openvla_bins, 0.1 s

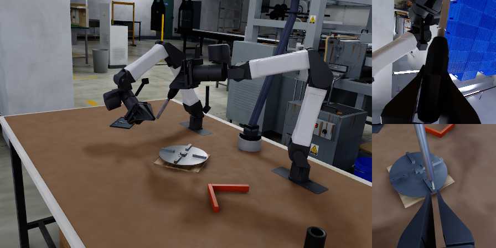R -131 -25 1315, 53 71 -47, -66 0 -75, 10. L -42 -137 1230, -90 -5 44, -44 23 -87, 29. Camera 531, 6 -95 -31

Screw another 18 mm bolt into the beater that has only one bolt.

126 127 130 128 128 128 35 128 128 128 128 128 128 61
